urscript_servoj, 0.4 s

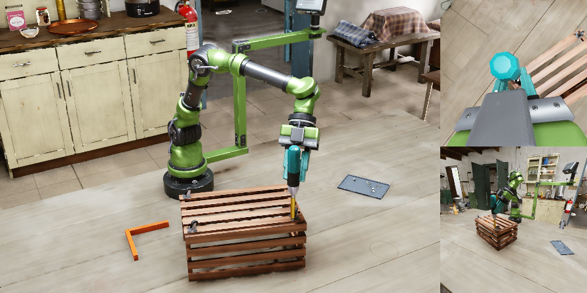R joints -5 24 27 80 -74 86 61, 506 96 279, 43 -41 -80, -69 -73 0, 29. Camera 1514 -548 981, -81 36 -46, 42 90 -4
servoj([-0.0814, 0.4186, 0.4799, 1.4036, -1.2830, 1.4924, 1.0590])
rq_move(176)

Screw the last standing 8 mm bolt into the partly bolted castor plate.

servoj([-0.0731, 0.4185, 0.4933, 1.3989, -1.2932, 1.5040, 1.0541])
rq_move(254)
